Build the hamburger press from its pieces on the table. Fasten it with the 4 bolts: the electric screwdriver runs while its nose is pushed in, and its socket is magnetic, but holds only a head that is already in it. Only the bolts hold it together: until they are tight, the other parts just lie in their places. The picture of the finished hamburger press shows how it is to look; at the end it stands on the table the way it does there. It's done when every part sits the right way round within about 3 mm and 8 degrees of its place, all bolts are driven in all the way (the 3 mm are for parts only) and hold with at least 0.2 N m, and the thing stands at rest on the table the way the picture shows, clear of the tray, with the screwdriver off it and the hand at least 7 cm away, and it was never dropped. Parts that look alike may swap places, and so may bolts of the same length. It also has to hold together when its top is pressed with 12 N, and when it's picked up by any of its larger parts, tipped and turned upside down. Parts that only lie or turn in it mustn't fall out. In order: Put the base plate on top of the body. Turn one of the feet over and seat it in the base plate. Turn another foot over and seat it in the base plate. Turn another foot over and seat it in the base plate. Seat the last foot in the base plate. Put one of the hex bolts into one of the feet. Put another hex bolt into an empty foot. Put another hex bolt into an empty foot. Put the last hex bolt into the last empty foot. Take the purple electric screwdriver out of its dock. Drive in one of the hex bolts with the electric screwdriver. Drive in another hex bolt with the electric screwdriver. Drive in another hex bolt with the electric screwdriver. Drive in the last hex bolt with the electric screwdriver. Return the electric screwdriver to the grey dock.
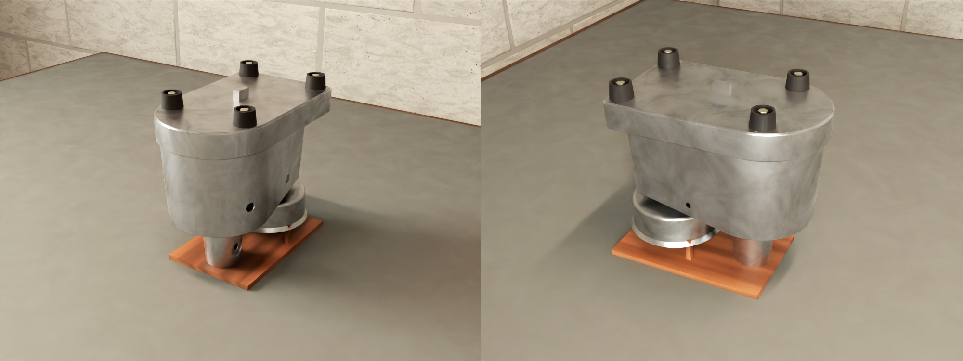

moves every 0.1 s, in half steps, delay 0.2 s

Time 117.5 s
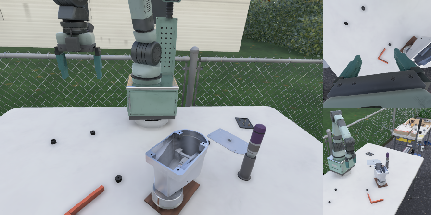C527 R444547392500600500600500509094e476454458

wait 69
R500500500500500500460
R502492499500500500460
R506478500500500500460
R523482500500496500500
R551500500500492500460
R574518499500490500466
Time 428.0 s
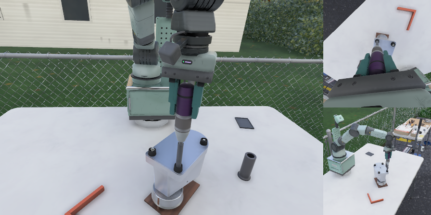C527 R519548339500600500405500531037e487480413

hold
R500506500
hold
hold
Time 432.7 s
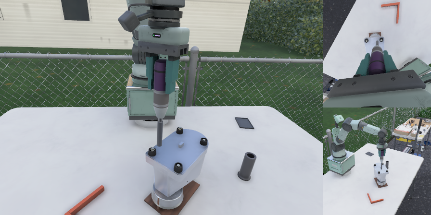C527 R506539350500600499416500554037e481468427

R500498500
hold
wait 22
R496500501
R491500505
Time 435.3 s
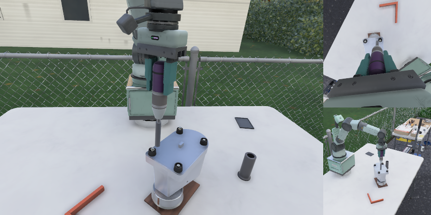C527 R505540350499600499416500555037e481468428

R489500506
R491500505501500497500
R494502506
R494502506
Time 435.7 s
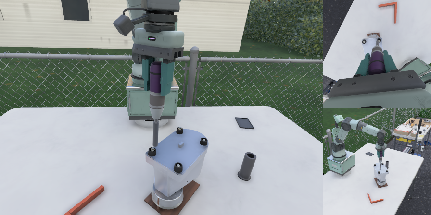C527 R504540351499600499416500555037e481467428

R493504505
R493504505
R495504504
R497506503
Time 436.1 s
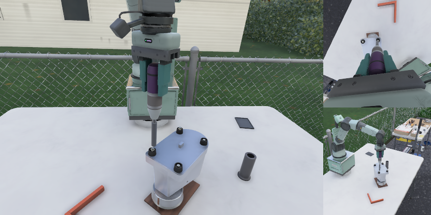C527 R502542353500600500416500555037e479467429

R499508503
R500508500
R500504500
R500502500
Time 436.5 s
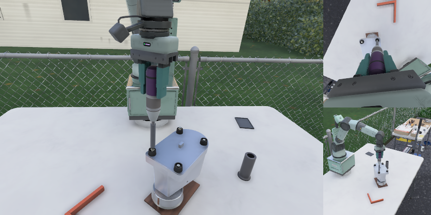C527 R502543353500600500416500555037e479467430

R500502500
R500504500
R498504501
R498506501
